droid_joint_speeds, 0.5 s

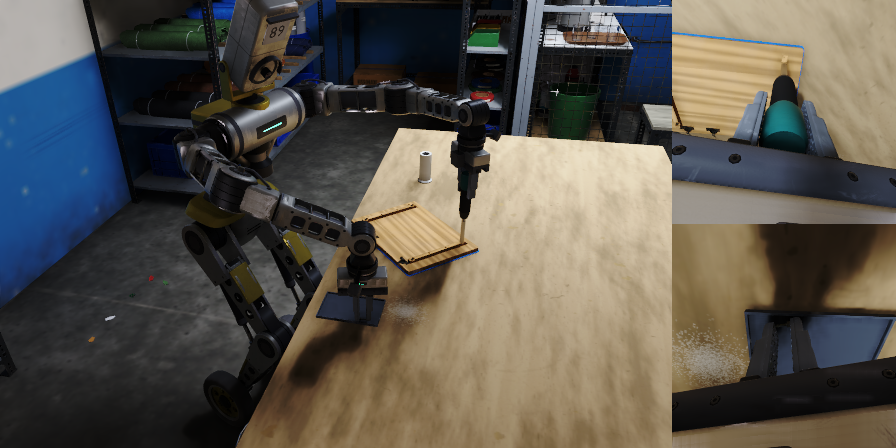R joints 96 29 -122 69 -74 66 -90, 545 -213 15, 0 0 -100, -81 -59 0, 15. L joints 96 17 -87 43 91 -98 -98, 602 185 181, 0 0 -100, 83 -55 0, 36. Torso joints 325. Base. Camera 1148 -1082 888, -53 68 -51, 80 59 -4

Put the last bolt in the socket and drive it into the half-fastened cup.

[0.00, -0.01, -0.02, 0.00, 0.01, -0.02, 0.02, 0.94, -0.02, 0.01, 0.00, 0.02, -0.01, 0.02, 0.01, 0.77, 0.014, 0.000, 0.000, 0.000]
